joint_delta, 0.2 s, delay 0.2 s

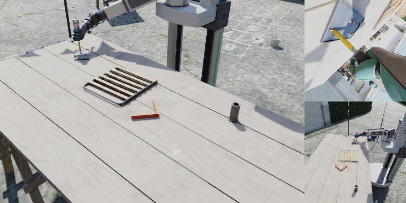R joints 52 65 127 85 -59 153, 608 -425 108, 89 -43 -14, 38 89 -27, 0, tips 36 65 102, 19 31 74, 5 29 74, -8 26 69, -21 27 70. Torso joints 691. Base. Camera 1573 1208 853, -61 -56 -56, -68 73 1

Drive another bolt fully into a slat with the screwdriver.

R514520555427315490500t498503498i501500493m500500499r499503484l503502477 B500500500
